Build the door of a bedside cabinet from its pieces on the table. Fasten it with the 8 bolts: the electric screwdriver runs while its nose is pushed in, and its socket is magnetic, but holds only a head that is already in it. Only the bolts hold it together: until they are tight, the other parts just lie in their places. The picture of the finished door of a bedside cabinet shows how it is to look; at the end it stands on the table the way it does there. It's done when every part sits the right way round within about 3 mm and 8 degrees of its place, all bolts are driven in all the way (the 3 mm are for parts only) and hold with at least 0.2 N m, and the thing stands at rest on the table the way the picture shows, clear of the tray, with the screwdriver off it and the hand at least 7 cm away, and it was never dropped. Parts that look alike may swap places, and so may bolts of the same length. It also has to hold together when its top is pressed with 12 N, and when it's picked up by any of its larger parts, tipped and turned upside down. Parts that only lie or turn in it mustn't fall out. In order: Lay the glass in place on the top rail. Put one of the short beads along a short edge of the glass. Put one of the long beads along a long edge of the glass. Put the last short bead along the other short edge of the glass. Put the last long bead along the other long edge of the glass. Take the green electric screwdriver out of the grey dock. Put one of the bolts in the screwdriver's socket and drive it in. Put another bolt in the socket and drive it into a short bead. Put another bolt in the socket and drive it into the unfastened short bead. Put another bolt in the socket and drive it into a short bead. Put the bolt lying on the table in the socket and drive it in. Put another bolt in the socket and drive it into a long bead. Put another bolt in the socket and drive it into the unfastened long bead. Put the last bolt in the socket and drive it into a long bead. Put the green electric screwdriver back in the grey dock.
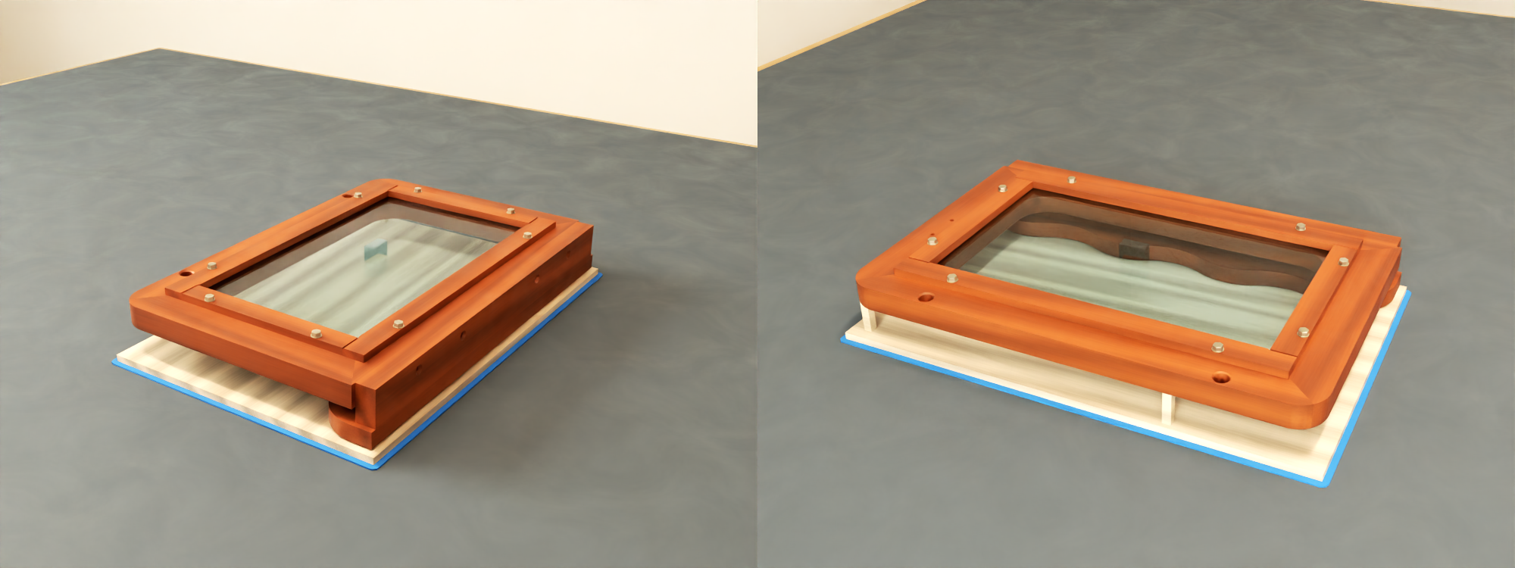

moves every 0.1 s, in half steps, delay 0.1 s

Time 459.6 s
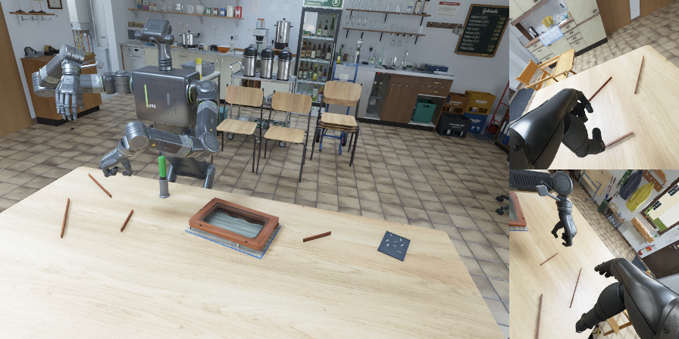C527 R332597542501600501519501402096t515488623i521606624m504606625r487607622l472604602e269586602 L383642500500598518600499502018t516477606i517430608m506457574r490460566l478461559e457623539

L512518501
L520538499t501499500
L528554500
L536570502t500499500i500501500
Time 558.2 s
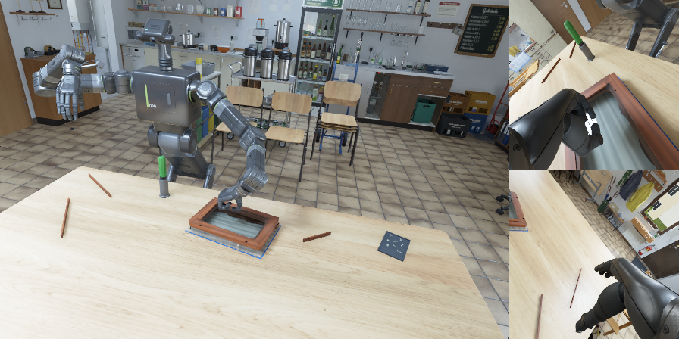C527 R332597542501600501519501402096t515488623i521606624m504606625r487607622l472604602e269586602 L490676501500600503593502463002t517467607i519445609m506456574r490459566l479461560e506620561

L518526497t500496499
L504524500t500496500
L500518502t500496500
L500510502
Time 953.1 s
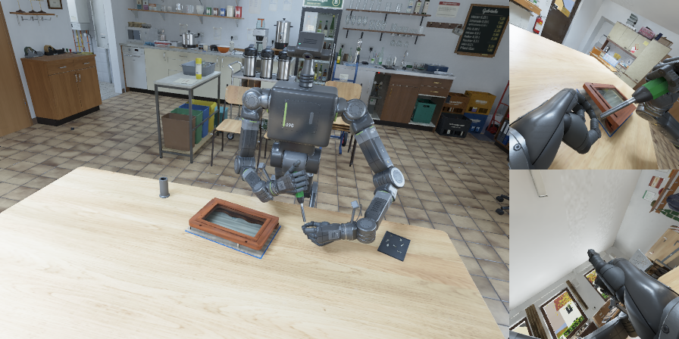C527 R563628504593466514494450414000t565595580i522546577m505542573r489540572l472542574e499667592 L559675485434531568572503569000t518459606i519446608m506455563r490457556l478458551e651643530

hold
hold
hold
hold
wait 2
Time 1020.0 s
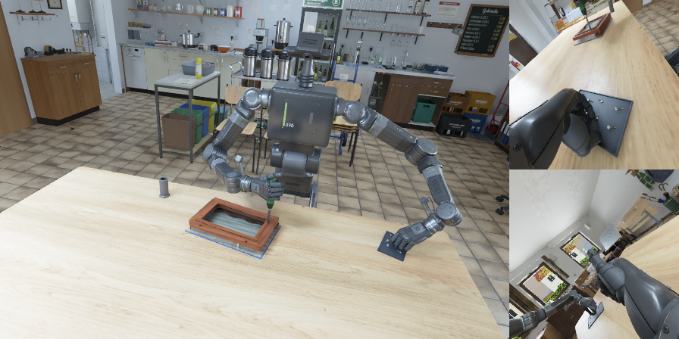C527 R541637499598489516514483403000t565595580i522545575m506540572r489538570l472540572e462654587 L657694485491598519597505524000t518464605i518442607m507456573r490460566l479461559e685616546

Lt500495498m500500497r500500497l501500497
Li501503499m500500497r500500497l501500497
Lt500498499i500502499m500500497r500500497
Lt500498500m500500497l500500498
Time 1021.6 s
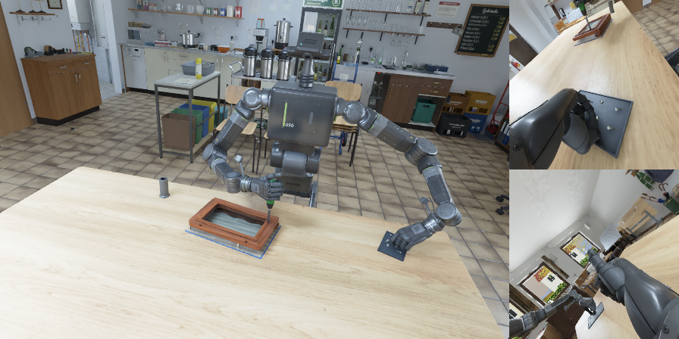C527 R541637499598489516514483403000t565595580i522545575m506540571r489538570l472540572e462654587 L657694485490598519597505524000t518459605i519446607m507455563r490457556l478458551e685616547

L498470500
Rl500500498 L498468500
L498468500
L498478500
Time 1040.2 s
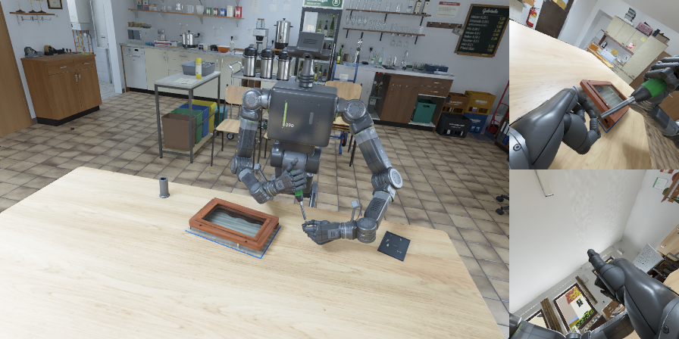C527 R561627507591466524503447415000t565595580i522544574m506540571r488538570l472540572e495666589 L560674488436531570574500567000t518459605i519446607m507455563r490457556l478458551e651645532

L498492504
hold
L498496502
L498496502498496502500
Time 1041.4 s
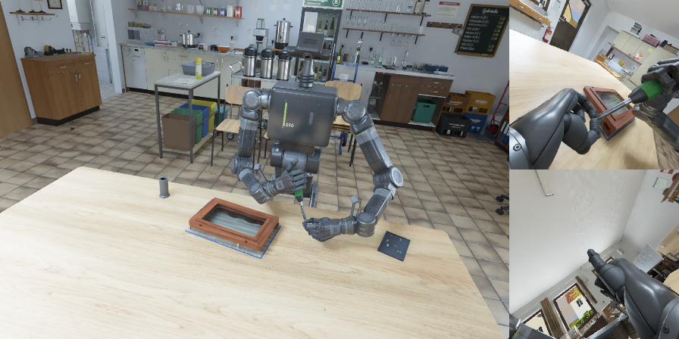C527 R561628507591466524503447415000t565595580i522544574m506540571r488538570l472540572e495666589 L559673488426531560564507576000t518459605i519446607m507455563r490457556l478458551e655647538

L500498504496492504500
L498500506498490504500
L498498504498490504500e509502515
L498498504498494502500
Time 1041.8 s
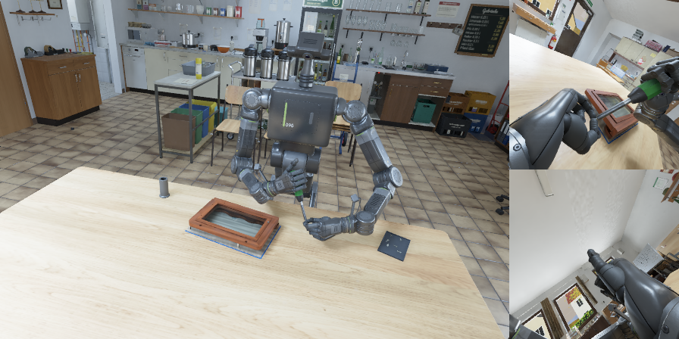C527 R561628507591465524503447415000t565595580i522544574m506540571r488537570l472540572e495666589 L559673488422530554559510580000t518459605i519446607m507455563r490457556l478458551e656648542

L498496502
L498498500
hold
hold
L500502498
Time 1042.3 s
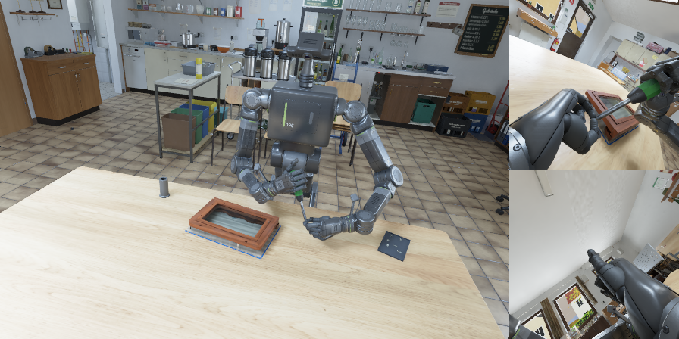C527 R561628507591465524503447415000t565595580i522544574m506540571r488537570l472540572e495666589 L559673488421530553559511580000t518459605i519446607m507455563r490457556l478458551e656648542

L500504498
L502506498
hold
L500502500
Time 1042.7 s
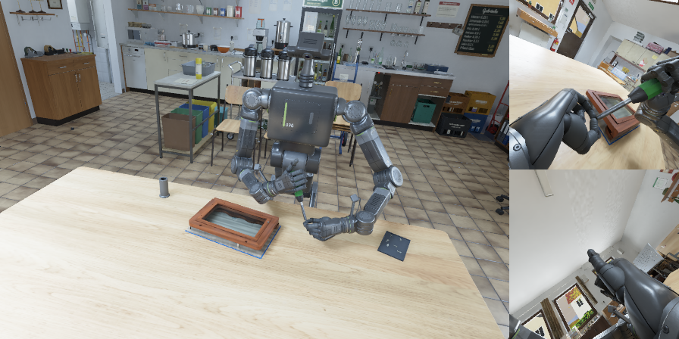C527 R561628507591465525503447415000t565595580i522544574m506540571r488537570l472540572e496666589 L560673487421531553559511580000t518459605i519446607m507455563r490457556l478458551e656648542

hold
hold
hold
hold
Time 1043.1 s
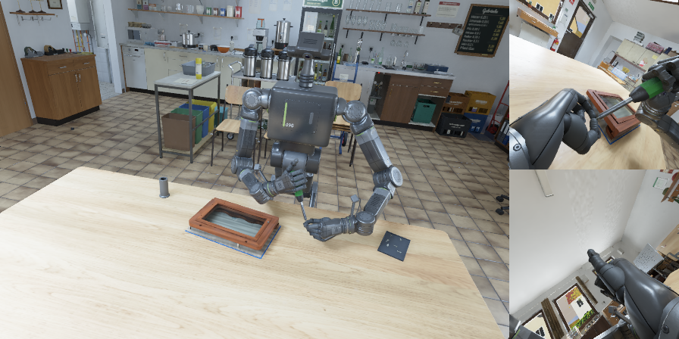C527 R561628507590465525503447415000t565595580i522544574m506540571r488537570l472540572e496666589 L560674487421531553559511580000t518459605i519446607m507455563r490457556l478458551e656648542

hold
hold
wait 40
Lt499495498
hold
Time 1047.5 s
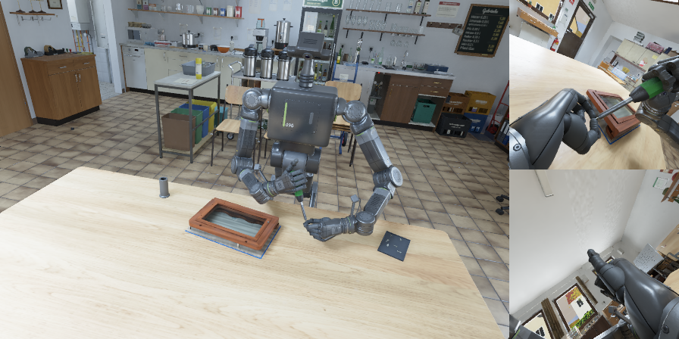C527 R561628507590465525503447415000t565595580i522544574m506540571r488537570l472540572e496666589 L560674487421531553559511580000t518459605i519446607m507455563r490457556l478458551e656648542

hold
hold
hold
Lt501496498
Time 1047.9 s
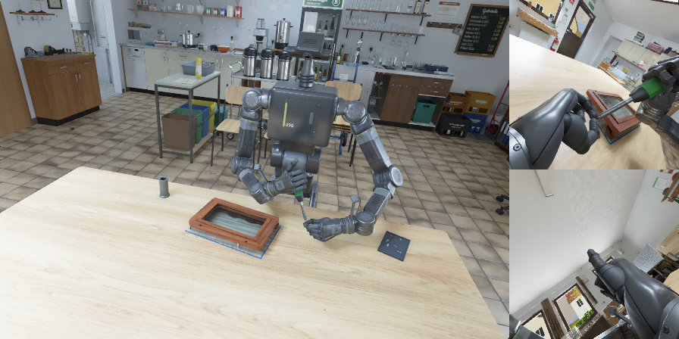C527 R561628507591465525503447415000t565595580i522544574m506540571r488537570l472540572e495666589 L560674487421531553559511580000t516459605i519446607m507455563r490457556l478458551e656648542

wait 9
Lt501495497
hold
hold
hold
hold
hold
hold
hold
hold
Lt502495497
hold
hold
hold
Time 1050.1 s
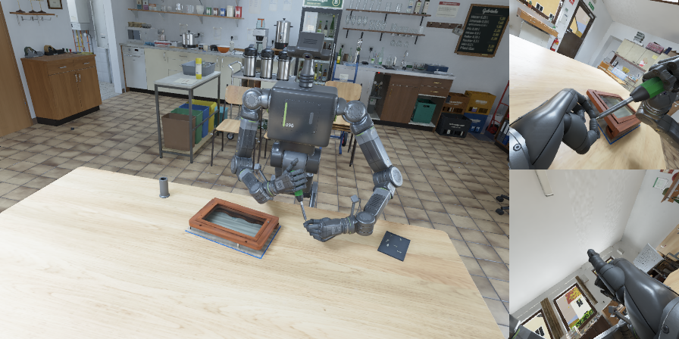C527 R561627507591466524503447415000t565595580i522544574m506540571r488537570l472539572e495666589 L560674487421530553559511580000t517459606i519447607m507455563r490457556l478458551e656648542

hold
hold
Li501505498
hold
Rl500500497
hold
hold
Rm499502495
Ri500500496
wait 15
Lt502495497
hold
Lt502496498i501503499
Lt500499499i500501499
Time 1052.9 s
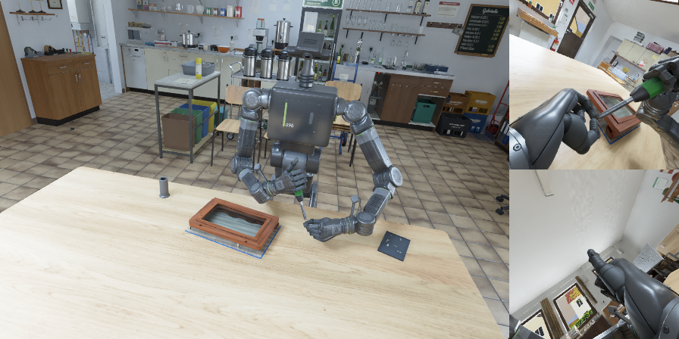C527 R561627507591466524503447415000t565595580i522544574m505539571r488537570l472539572e495666589 L560674487421530553559511580000t517459606i519447607m507455563r490457556l478458551e656648542

Rm500502495 Lt500501500i500499500
Lt500502500
Lt500503500i500498500
Lt500505500i499495500m500501502r500501502l500501501
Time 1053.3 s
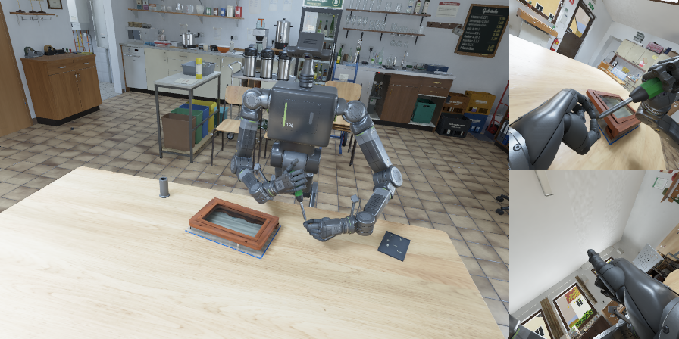C527 R561628507591466524503447415000t565595580i522544574m505539571r488537570l472539572e495666589 L560674487421530554559511580000t517461606i519446607m507455563r490457556l478458551e656648542

Lt500506500i499494500m500501506r500502504l500501503
Lt500505501m500501508r500503505l500502506
Lm500501507r500501506
Li500499501m499500505l500501502
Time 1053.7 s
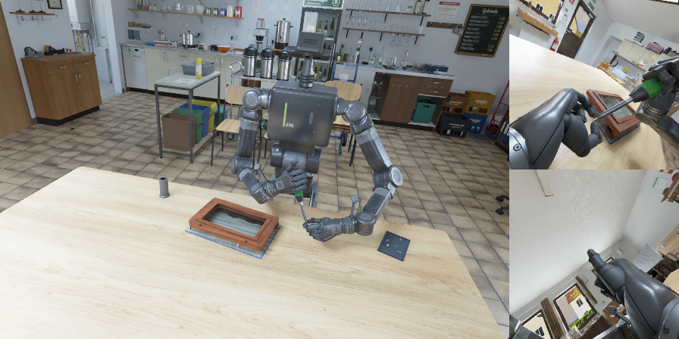C527 R561628507591465524503447415000t565595580i522544574m505539571r488537570l472539572e495666589 L560674487421530553559511580004t517467606i518440607m507457571r490459562l478461556e656648542

Lm499500504r500500502l501500502
Lm500500502r500500502
R496494502 L500498500m500499501
R490482503500500502500 L506496494r500500502l500500502
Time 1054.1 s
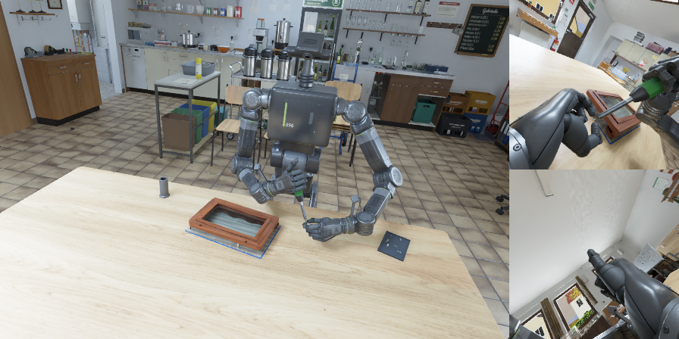C527 R561627507591465524503447415000t565595580i522544574m505539571r488537570l472539572e495666589 L560674487421530553559511580004t517467606i518439608m506457574r490459564l479461558e656648542

R480474501502500506500 L515494491r500500502
R463476479505502514500e443486482 L517492489m500500501
R447486454512502523500 L513494491
R431494431518504529500
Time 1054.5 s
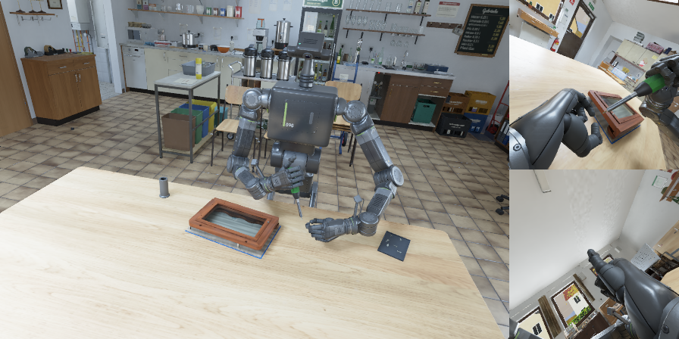C527 R555624504593472523506451413000t565595580i522544574m505539571r488537570l472539572e486664586 L563673486421531553559511580005t517467607i518439608m506456574r490459566l479461559e657647541

R423496421524504530500
R421496418528504528500e398442443
R427496421530502526500
R435504429527502522500 L500496502
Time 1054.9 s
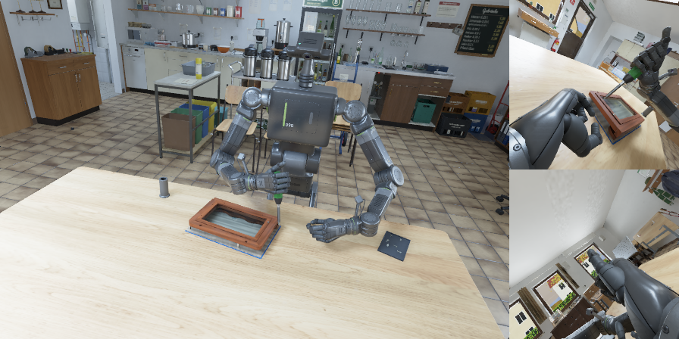C527 R541625488597486517512469406000t565595580i522544573m505539571r488537570l472539572e467654575 L563673485421531553559511580005t517467607i518439608m506456574r490459566l479461559e657647541

R446514440523502516500
R463526459517502509500
R478528476510502507500
R491524491
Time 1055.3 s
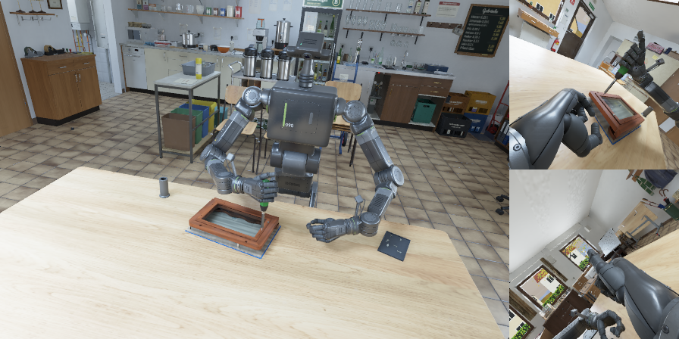C527 R532630479598491515513483402000t565595580i522544573m505539571r488537570l472539572e462648570 L563673485421531553559511580005t517467607i518439608m506456574r490459566l479461559e657647541

R496516498
R500512500
R500506500
R500502502
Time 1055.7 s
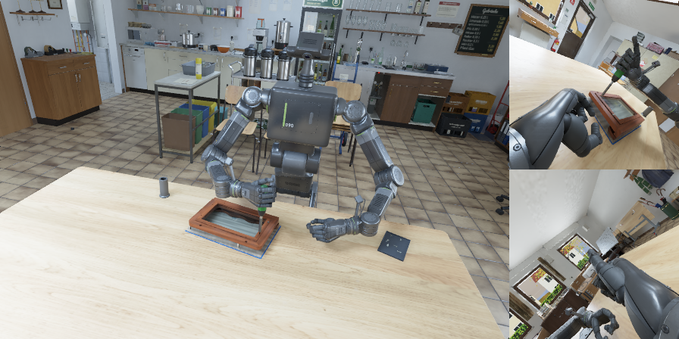C527 R532633478599491515513482402000t565595580i522544573m505539571r488537570l472539572e464649570 L563673485421531553559511580005t517467607i518439608m506456574r490459566l479461559e657647541

hold
L500498502
hold
hold
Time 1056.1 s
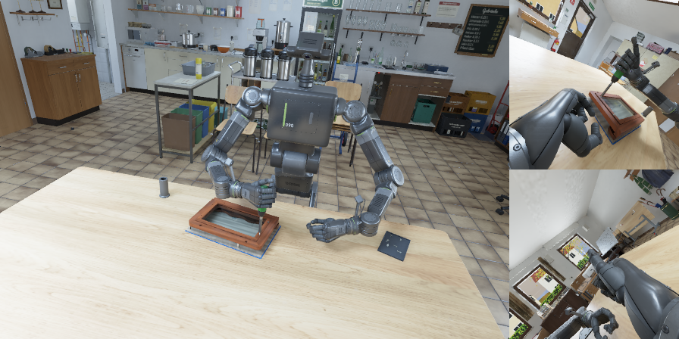C527 R532633478599491515513482402000t565595580i522544573m505539571r488537570l472539572e464649570 L563673485421531553559511580005t517467607i518439608m506456574r490459566l479461559e657647541

hold
hold
hold
hold
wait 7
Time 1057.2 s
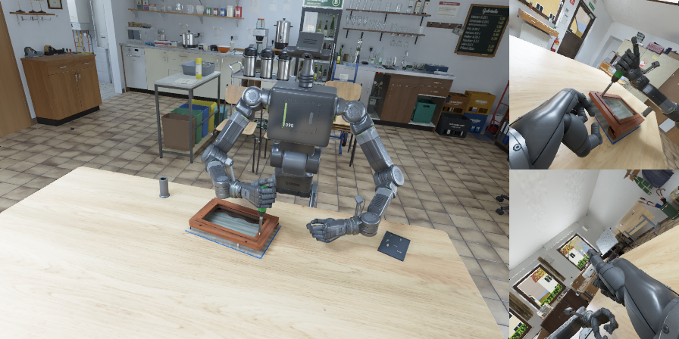C527 R532633478599491515513482402000t565595580i522544573m505539571r488537570l472539572e464649570 L563673485421531553559511580005t517467607i518439608m506456574r490459566l479461559e657647541

hold
hold
hold
hold
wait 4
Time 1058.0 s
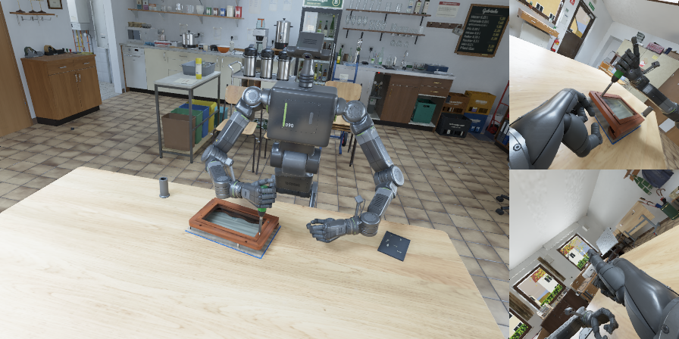C527 R532633478599491515513482402000t565595580i522544573m505539571r488537570l472539572e464649570 L563673485421531553559511580005t517467607i518439608m506456574r490459566l479461559e657647541

hold
hold
hold
hold
hold
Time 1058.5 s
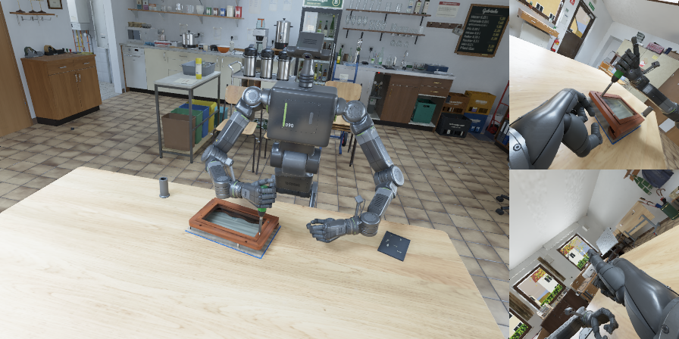C527 R532633478599491515513482402000t565595580i522544573m505539571r488537570l472539572e464649570 L563673485421531553559511580005t517467607i518439608m506456574r490459566l479461559e657647541

hold
hold
hold
hold
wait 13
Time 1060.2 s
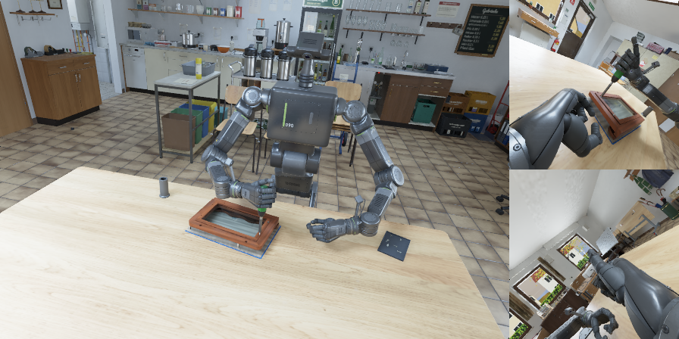C527 R532633478599491515513482402000t565595580i522544573m505539570r488537570l472539572e464649570 L563673485421531553559511580005t517467607i518439608m506456574r490459566l479461559e657647541

hold
hold
hold
hold
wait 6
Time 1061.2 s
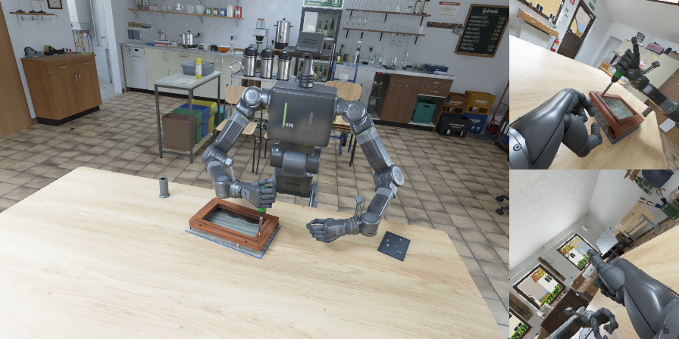C527 R532633478599491515513482402000t565595580i522544573m505539570r488537570l472539572e464649570 L563673485421531553559511580005t517467607i518439608m506456574r490459566l479461559e657647541

hold
hold
hold
hold
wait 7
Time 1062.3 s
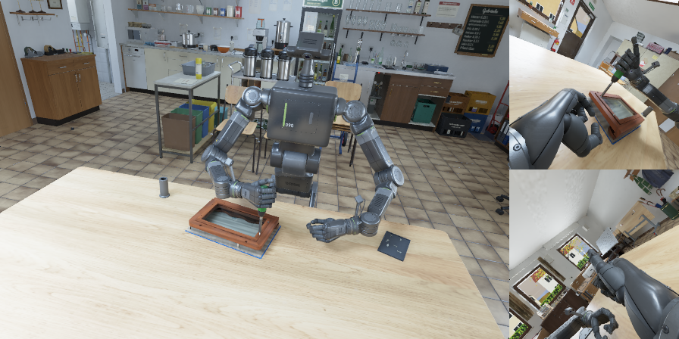C527 R532633478599491515513482402000t565595580i522544573m505539570r488537570l472539572e464649570 L563673485421531553559511580005t517467607i518439608m506456574r490459566l479461559e657647541

hold
hold
hold
hold
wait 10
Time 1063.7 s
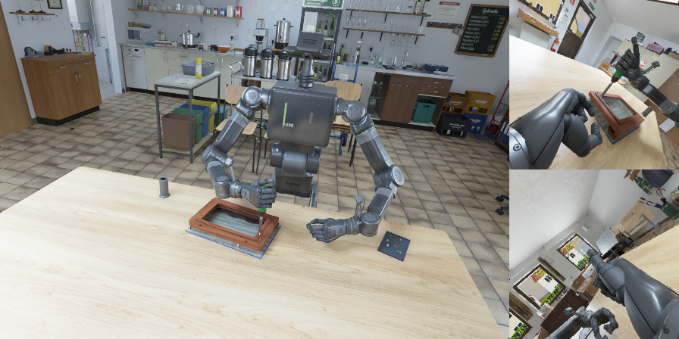C527 R532633478599491515513482402000t565595580i522544573m505539570r488537570l472539572e464649570 L563673485421531553559511580005t517467607i518439608m506456574r490459566l479461559e657647541

hold
hold
hold
hold
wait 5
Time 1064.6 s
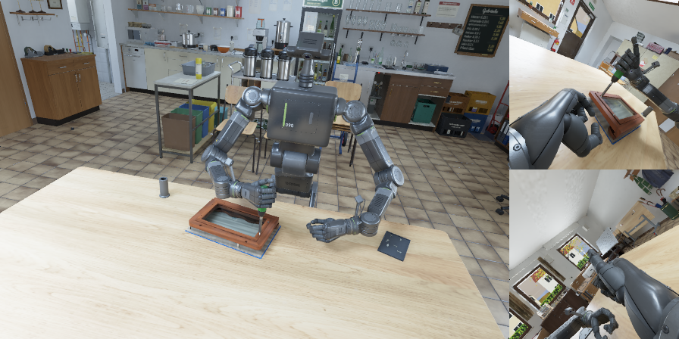C527 R532633478599491515513482402000t565595580i522544573m505539570r488537570l472539572e464649570 L563673485421531553559511580005t517467607i518439608m506456574r490459566l479461559e657647541

hold
hold
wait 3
R500498502 L506498500498502498500
R500500504 L526498498495510492500
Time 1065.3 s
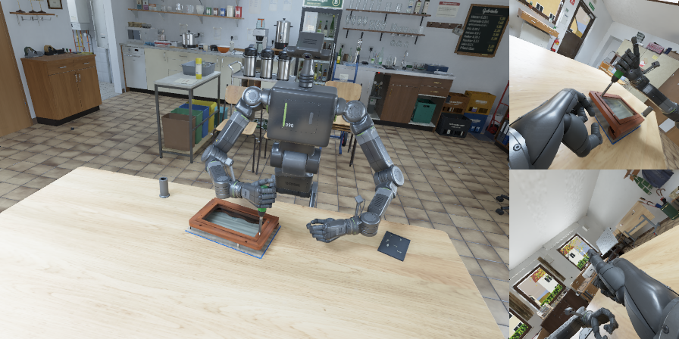C527 R532633478599491515513482402000t565595580i522544573m505539570r488537570l472539572e464649570 L563673485421531554559511580005t517467607i518439608m506456574r490459566l479461559e657647541

R500502504 L546500495489518485500
R498502504 L565502492485526481500
R498500502 L573502493483530481500
R500502502502500500500 L575502493481532481500
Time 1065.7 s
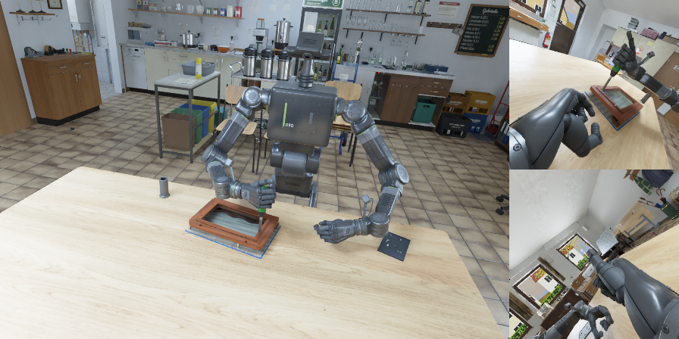C527 R532634479599491515513482402000t565595580i522544573m505539570r488537570l472539572e464649571 L575674484434544561571510570005t517467607i518439608m506456574r490459566l479461559e660641536

R500502502 L575502495479532481500
R500504502 L575502493477532480500
R500504502500500500500 L577502493477532480500e514462471
R502502504500500498500 L574502497477530482500
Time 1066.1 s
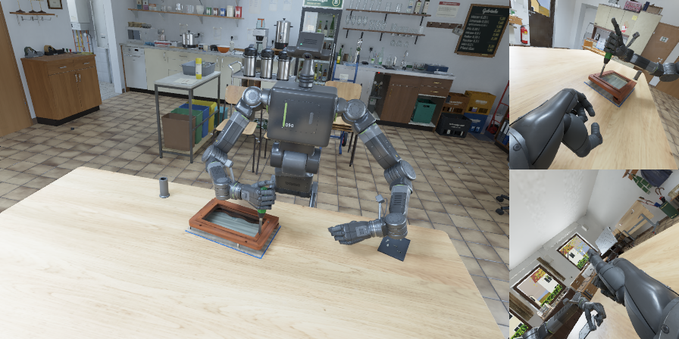C527 R532635478599491514513483402000t565595580i522544573m505539570r488537570l472539572e464650571 L590676483454560565585509552005t517467607i518439608m506456574r490459566l479461559e663635531

R500500504 L574502499477530484500
R498498506 L574502499475532486500
L574502497475532488500
R498498502 L574506497475532488500
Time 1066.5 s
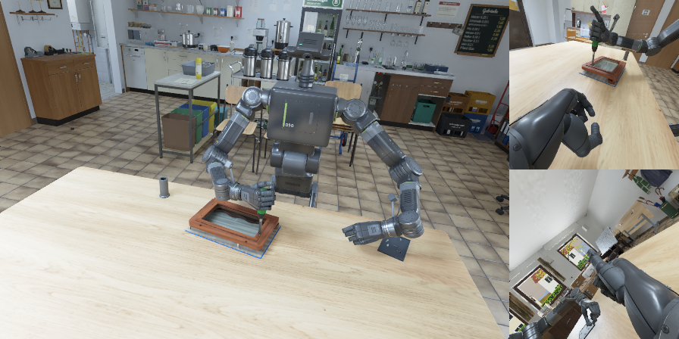C527 R532635479598490515513483402000t565595580i522544573m505539570r488537569l472539572e464650571 L605677482473574562594508532005t517467607i518439608m506456574r490459566l479461559e665630528

R500498498 L574508497473532490500
R502498498 L574506497473532490500
R504498500 L574504499472530492500
R504500504l500500498 L576504499472530494500
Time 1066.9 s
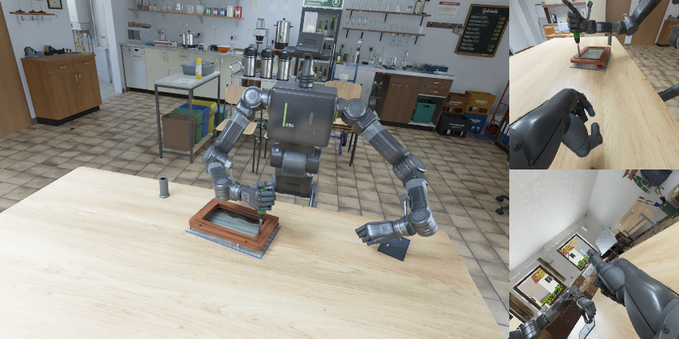C527 R532635478598490514513483402000t565595580i522544573m505539570r488537569l472539571e465650570 L621679480490585551599505511005t517467607i518439608m506456574r490459566l479461559e667626527

R503500508 L578504501472532496500
R499500510e498500506 L578504499472532496500
R497500508 L578504501472532498500
R494498506 L578506499472530498500
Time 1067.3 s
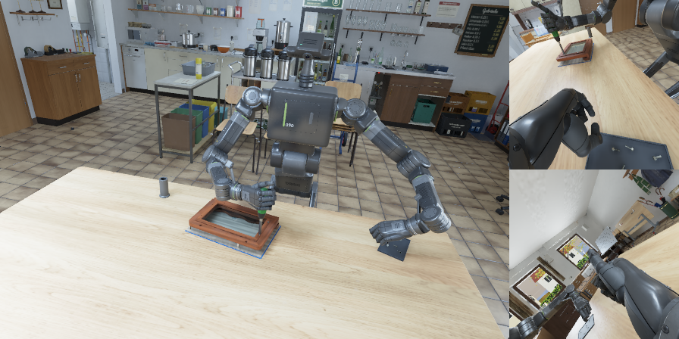C527 R532635479599491515513483402000t565595580i522544573m505539570r488537569l472539572e464650571 L637681479501594535599504489005t517467607i518439608m506456574r490459566l479461559e671622529

R494498502 L574510501472530500500t501499500
R496498500 L568516499474528502500e519482511
R500498500 L556522500480522503500i500501499
R500498500m500502495 L536526500488514501500t500497498i500503498m500500499r500500499
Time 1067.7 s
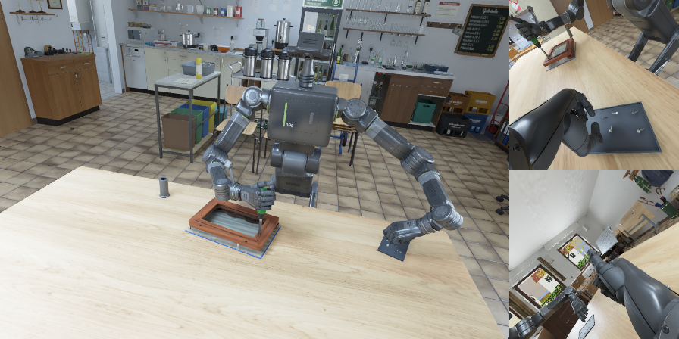C527 R532635479598491515513483402000t565595580i522544573m505539570r488537569l472539572e464650571 L650685478504598519596502471004t518466606i518439608m506456574r490459566l479461559e675619531

L516524503494506500500t500495497i500506497m500500497r500500497l500500497
L502516504i501505498l501500497
Lt500502501i500498501m500500499r499500500l501500500
Lt500503502m500500502r500500502l500500502
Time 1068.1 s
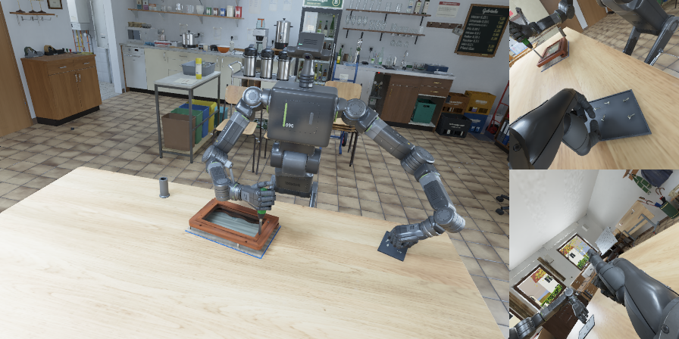C527 R532635479598491515513483402000t565595580i522544573m505539570r488537569l472539572e464650571 L652688478505599516595501469000t518463604i519444606m506457572r490459563l479461557e675620531

Li499497502r500500502
Lm500500502r500500502l500500502
Ll500500501
hold
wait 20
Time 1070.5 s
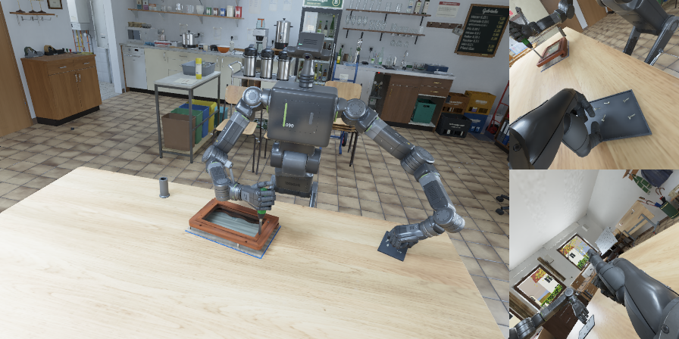C527 R532635479598491515513483402000t565595580i522544573m505539570r488537569l472539572e464650571 L652688478505599516595501469002t518466606i518440608m506457574r490459566l478461560e675620531

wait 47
L498500502i500501500
R500502504 L498508502498502500500t500497499i501503499m500500499r500500498l500500499
R500504504 L498516502t500495498i501505497m500500497r500500497l501500497
R502506502 L498520502t500494497i501506497r500500497
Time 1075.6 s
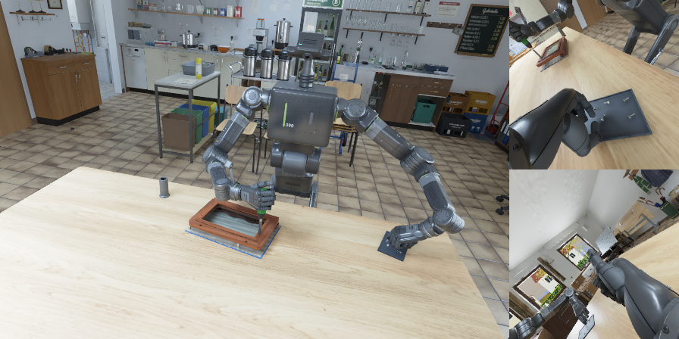C527 R532635479598491515513483402000t565595580i522544573m505539570r488537569l472539572e464650571 L652690478505599516595501468000t518463605i519443607m506457573r490459565l478461559e674621531

R500508502 L498518502500500498500m500500497r500500497l501499497
R500510502 L498514502t500497499m500500497r500500497l501500497
R500510502502500496500 L498508502i500502500m500500497r500500497l500500498
L498504502t500498500m500500497r500500497l500500498
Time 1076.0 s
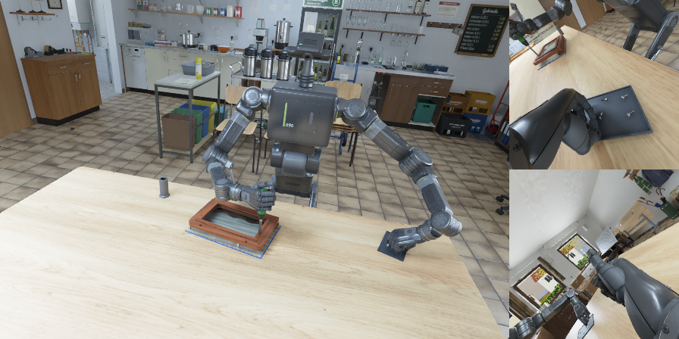C527 R532636479599491515513482402000t565595580i522544573m505539570r488537569l473539572e465650571 L652693479505599516595500468000t518459604i519447605m506457569r490460561l479460555e673622531

L500500504t500497500i500503500m500500497r500500497l500500498
R498508502 L501500510m500500497l500499498
L505498516t501497499i501503499m500500497r500499497l500499498
L505498520t501496498i501504498
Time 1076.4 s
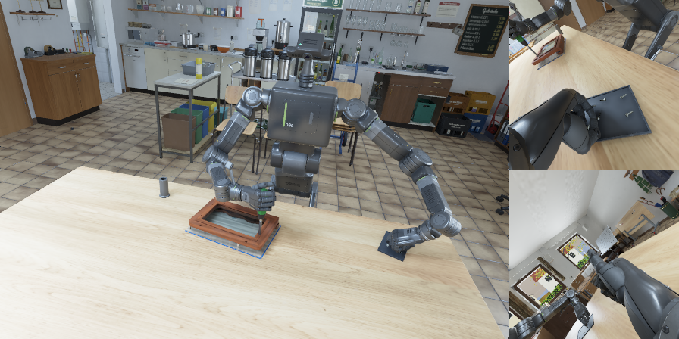C527 R532636479599491515513482402000t565595580i522544573m505539570r488537569l473539572e465650571 L653694481506599516595500468000t518459605i519447606m507457565r490459558l479459552e674622532

R500508500 L507498519m500499498l500499499
R500510500 L505498518r500499499l500499499
L505498518m500499499
L505498518m500499499r499499499
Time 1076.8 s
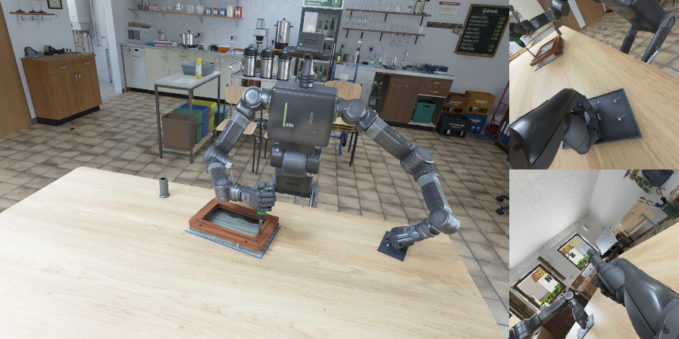C527 R532637479599491515513482402000t565595580i522544573m505539570r488537569l473539572e465650571 L654694484505599515595500468000t518459605i520447606m507456563r490458556l478458551e677621535

L505498520r499499499
L505498520
R498510502 L507498521
L507498519r500499500
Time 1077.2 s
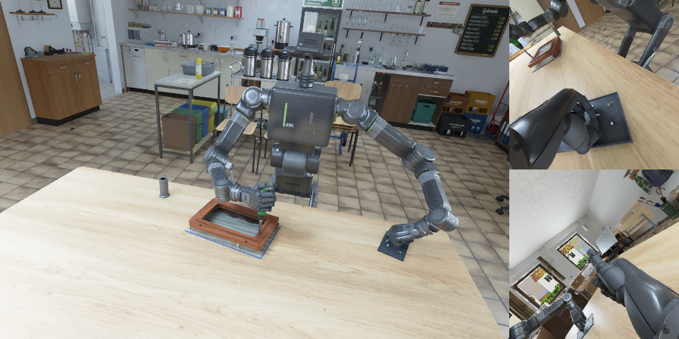C527 R532637479599492515513482402000t565595580i522544573m505539570r488537569l473539572e465650571 L655694487505599516595500468000t518459605i520447606m507455563r490457556l478458551e679619538

L505496512t500497499i500503499
L500494504t500496498i500504498
L496488500t500497499i500503499m500500501
L496480498t500501500i500499500m500502503r500500503l501502502
